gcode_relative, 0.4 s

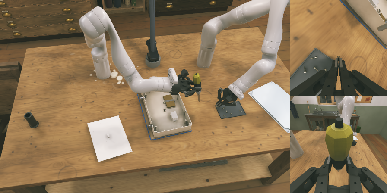R 418 140 220, -7 95 -31, 100 8 2, 33. L 427 304 56, -2 -48 -88, -73 -60 34, 2. Camera 1148 -213 1131, -61 8 -79, 14 99 0

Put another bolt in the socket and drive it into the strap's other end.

T1 G91 G1 X3.2 Y7.1 Z-9.6 A0.4 B0.0 C0.2 S24.0
T2 G91 G1 X-1.6 Y-22.3 Z1.3 A-9.9 B-8.9 C-9.7 S0.0
